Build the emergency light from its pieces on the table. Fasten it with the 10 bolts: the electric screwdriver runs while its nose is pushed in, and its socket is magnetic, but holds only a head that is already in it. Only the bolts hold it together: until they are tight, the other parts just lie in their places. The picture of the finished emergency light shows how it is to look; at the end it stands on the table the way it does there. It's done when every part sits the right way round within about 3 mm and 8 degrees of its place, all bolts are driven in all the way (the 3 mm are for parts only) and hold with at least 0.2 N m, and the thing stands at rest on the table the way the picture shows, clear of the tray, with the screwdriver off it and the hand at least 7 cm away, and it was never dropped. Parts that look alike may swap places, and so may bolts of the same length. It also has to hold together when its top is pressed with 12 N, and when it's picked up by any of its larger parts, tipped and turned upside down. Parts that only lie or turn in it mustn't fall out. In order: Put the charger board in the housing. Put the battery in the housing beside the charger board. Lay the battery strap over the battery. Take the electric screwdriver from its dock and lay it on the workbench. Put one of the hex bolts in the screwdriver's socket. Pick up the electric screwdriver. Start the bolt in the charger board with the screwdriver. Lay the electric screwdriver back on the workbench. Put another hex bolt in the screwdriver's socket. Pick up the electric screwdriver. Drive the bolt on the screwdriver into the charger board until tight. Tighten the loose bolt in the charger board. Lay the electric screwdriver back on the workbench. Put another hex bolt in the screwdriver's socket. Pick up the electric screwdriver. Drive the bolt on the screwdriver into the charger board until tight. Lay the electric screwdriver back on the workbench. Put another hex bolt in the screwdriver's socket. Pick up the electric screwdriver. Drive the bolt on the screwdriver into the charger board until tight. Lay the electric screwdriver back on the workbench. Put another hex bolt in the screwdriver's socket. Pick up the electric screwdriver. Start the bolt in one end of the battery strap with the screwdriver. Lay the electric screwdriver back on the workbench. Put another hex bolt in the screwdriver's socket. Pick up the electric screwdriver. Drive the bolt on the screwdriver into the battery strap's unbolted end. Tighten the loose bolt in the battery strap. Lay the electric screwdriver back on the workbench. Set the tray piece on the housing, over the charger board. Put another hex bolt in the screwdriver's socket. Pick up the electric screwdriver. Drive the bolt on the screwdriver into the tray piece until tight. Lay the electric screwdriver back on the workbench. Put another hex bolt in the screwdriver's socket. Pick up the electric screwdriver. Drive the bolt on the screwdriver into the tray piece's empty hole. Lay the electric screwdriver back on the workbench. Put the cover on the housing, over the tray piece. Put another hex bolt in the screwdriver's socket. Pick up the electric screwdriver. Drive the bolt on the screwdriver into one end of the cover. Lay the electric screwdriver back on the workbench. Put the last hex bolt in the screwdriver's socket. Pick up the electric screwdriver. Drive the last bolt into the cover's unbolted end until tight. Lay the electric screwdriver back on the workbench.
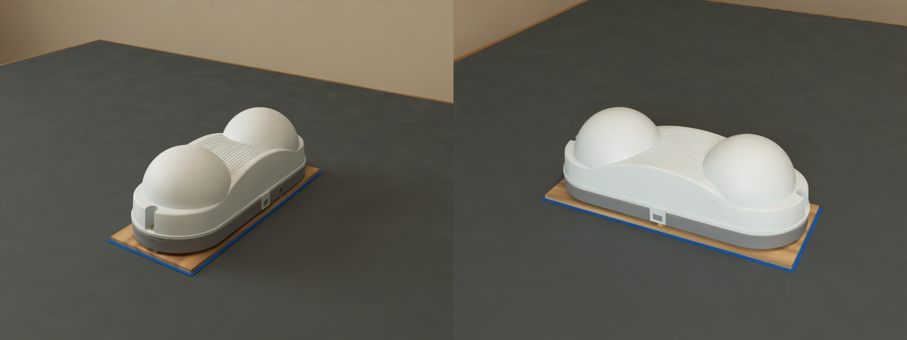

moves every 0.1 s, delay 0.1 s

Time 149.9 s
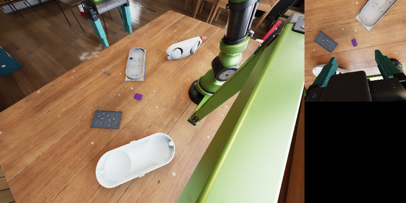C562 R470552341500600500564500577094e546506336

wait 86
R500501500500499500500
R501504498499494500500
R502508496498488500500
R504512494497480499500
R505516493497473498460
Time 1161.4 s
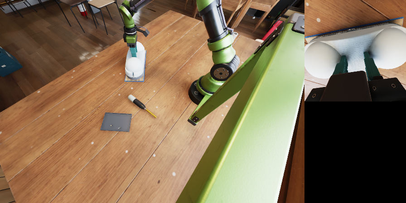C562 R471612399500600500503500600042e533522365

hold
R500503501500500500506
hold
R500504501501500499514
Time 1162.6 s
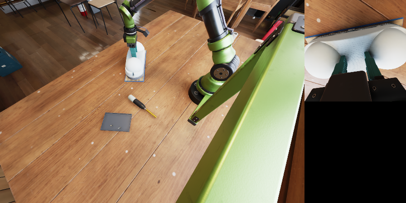C562 R471612398500600500503500600039e533522365

hold
hold
hold
hold
hold
hold
hold
hold
hold
hold
hold
hold
hold
hold
hold
hold
hold
hold
hold
hold
R501503501
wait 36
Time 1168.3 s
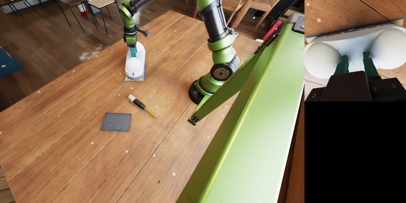C562 R471612398500600500502500600038e533522365

hold
hold
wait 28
R501500501
R500500500500500500500
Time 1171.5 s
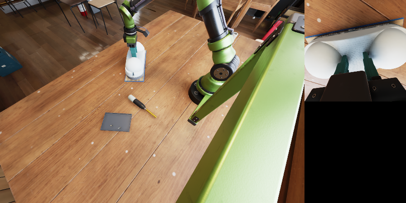C562 R471612398500600500502500600038e533522365

hold
hold
hold
hold
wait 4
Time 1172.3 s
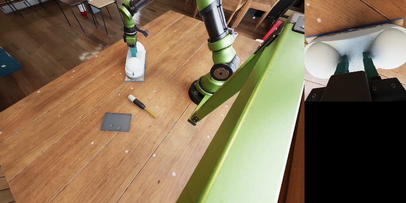C562 R471612398500600500502500600037e533521365

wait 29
R500499500
R500495500
R500489501
R500482500
R501478499
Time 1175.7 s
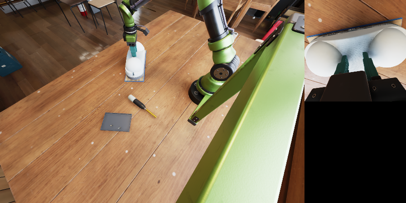C562 R471609398500600500502500600037e533521364

R503479499500499502500
R507482501500498505500
R515490502499497509500
R523497502498495515500
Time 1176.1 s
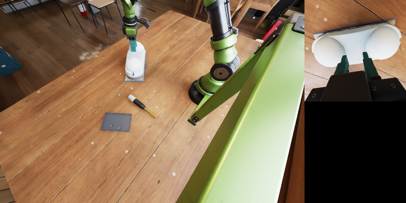C562 R472600398496600500501500600037e538516362

R530503503498494520500
R533505503498493522500
R531506503498493521500
R526506503499495517500
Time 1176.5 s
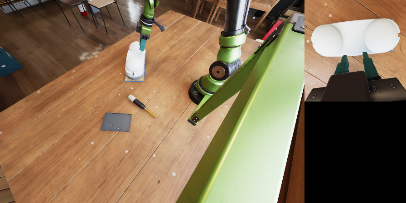C562 R485601400468595496492501600037e556508360

R518504502500496512500
R511501501500498507500
R505500500499499503500
R501500500
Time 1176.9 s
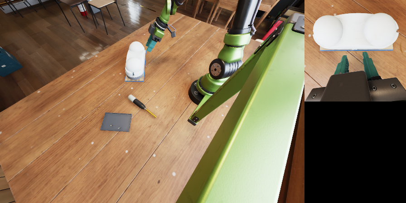C562 R493602401451587493486500599037e565506360

hold
hold
hold
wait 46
R499500500500500499500
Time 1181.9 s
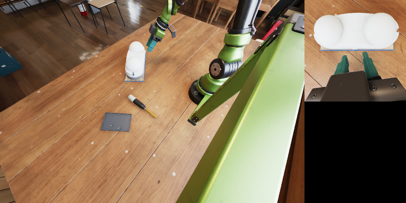C562 R494602401450586492485500599037e566506361

R495499500500501496500
R489497500501502493500
R480495499501504487500
R472493499501506482500
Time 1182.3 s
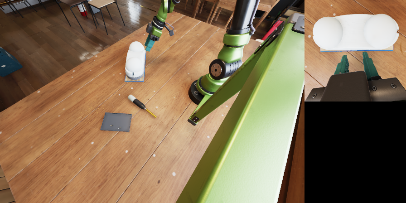C562 R490602401457590494488501599037e563506360

R466492498502507478500
R466492499502508477500
R471496499502507481500
R478502499502505486500
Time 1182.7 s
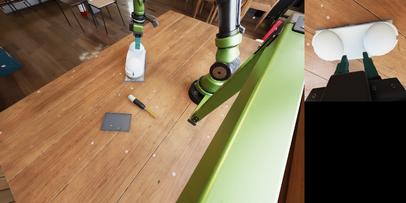C562 R476598400488599498498501600037e546512362

R487511499501503492500
R494517499501501496500
R498518499
R500516499
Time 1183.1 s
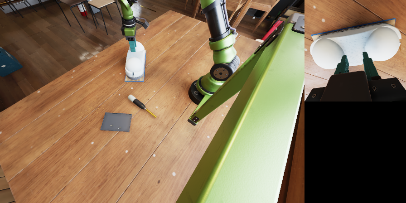C562 R471604399500600500502500600037e535519364

R501512499
R500508500
R500504500
hold
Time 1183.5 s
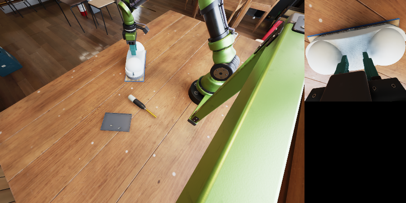C562 R471608399500600501502499600037e534521364

R500500500
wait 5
R500501500
R500503500
R500505500
R500506501500501500500
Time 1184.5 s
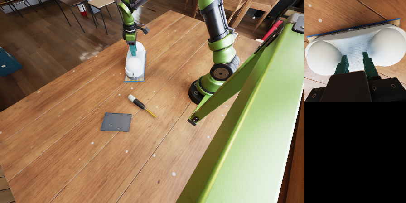C562 R471609399500600501502499600037e534521365

R500505500
R500504500500500500515
R500502500
hold
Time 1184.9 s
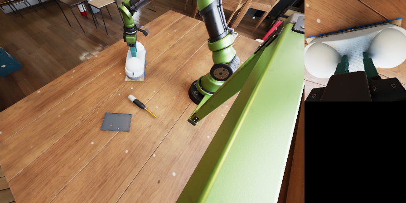C562 R471611399500600501503499600037e533522365

hold
hold
hold
hold
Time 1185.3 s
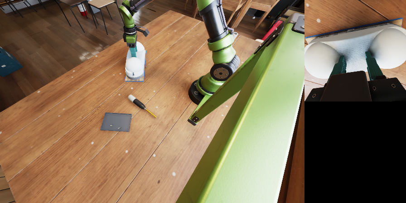C562 R471611399500600500503500600049e533522365

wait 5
R500501500500500500513
R500503500
R500506500
R500507500
R500507500
hold
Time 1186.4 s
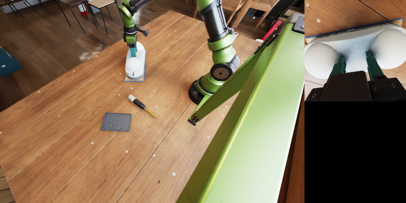C562 R471612399500600500503500600051e533522365

hold
hold
R500506500
hold
hold
hold
hold
hold
hold
hold
hold
hold
R500507500
hold
R500506500
hold
hold
hold
hold
hold
hold
hold
hold
hold
hold
hold
R500507500
hold
R500506500
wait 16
R500507500
hold
R500506500
hold
R500506499
hold
R500506498
hold
R499506498
hold
R501506498
hold
R501506499
R500507499
hold
hold
hold
hold
hold
hold
hold
hold
hold
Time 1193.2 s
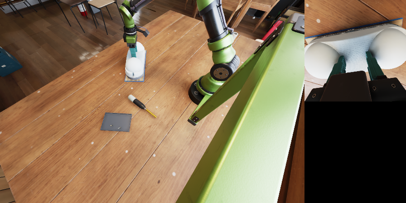C562 R471612399500600500503500600051e533522365

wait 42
R500506500500500500490
R500506500500500500490
R500506500500500500490
hold
R501506499500500500490
R501505500500500500496
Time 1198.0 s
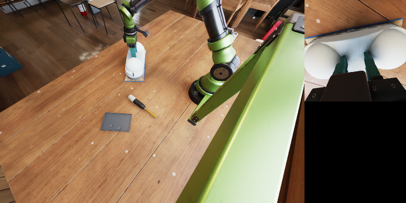C562 R471612399499600501503499600042e533522365

hold
R501505500500500499500
R501505500500500499507
hold
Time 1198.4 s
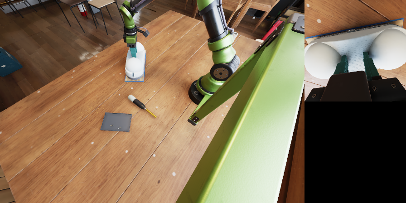C562 R470612399499600500502500600039e533522365

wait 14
R501504501
R501500500
R501494500
R500485500
R500478500
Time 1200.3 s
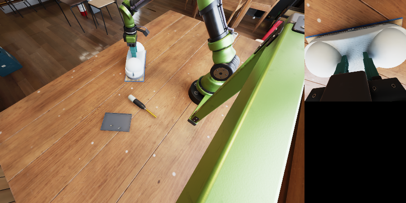C562 R471610399500600500503500600038e533521365

R503478500500499502500
R507482500500499504500
R514489501499497509500
R522496502498495514500
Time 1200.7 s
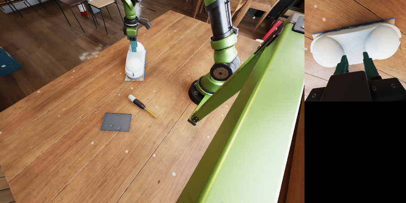C562 R473601399495600500501500600038e538517363

R529502502498493519500
R533506501498492522500
R532506502498493521500
R527505503499495518500
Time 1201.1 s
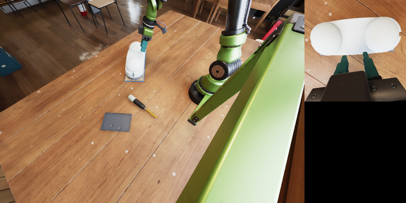C562 R486603400466594495490501600038e556509361

R519503502499496513500e518496499
R511501501499497507500
R505500500500499503500
hold
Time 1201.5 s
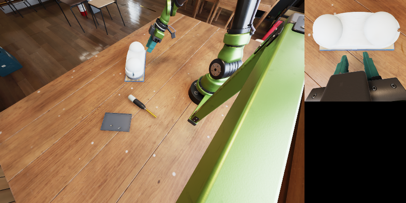C562 R494604401451587493485500599038e565506361

hold
hold
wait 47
R498497495497502499500
R496492489494505498500
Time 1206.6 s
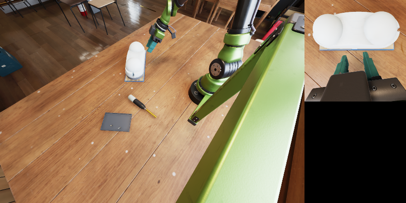C562 R494604401450587493485500599038e565506361

R492487480489509497500
R489484471484514495471
R486484463482518492500
R485486458480520489500
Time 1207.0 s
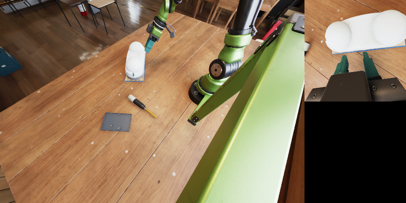C562 R490599392453587485500517599038e564505356

R485488457480521487500
R485490457481522485500
R485493458483523483500
R484495458485524482500
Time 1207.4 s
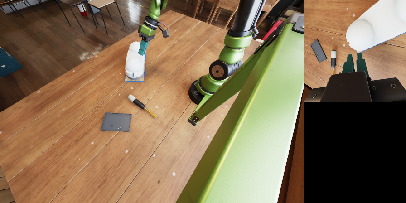C562 R484593373464589473536540584009e561504351

R485496458487524481500
R486497459490524480500
R486500460493525480500
R485503460495526480500
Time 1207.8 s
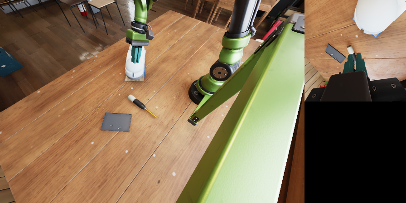C562 R477591354479591465574538556009e555505350

R485505461497527480500
R486506462499527480500
R487508463502527481500
R487510463504527481500
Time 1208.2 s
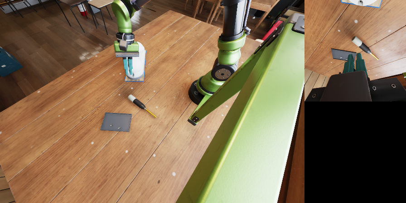C562 R470593337495594466597513519009e544508347

R486511463506528483500
R485512463508528484500
R485513464509528486500
R486515465511529487500
